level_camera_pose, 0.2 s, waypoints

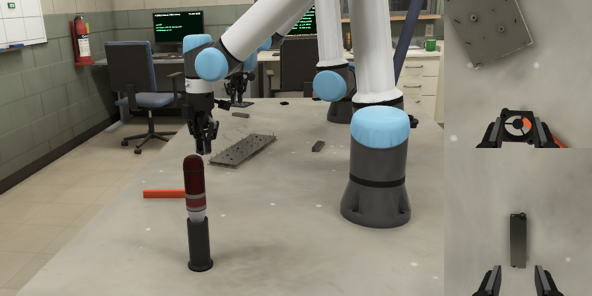R 45 385 1872, 0 100 0, -66 0 -75, 37. L -71 369 1182, 0 100 -1, 60 0 -80, 32. Camera 463, -2 31 95, 100 5 0
R511596718500600500434500425037 L482592545500600499560500420032

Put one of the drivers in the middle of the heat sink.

L495597563500600500580500440030
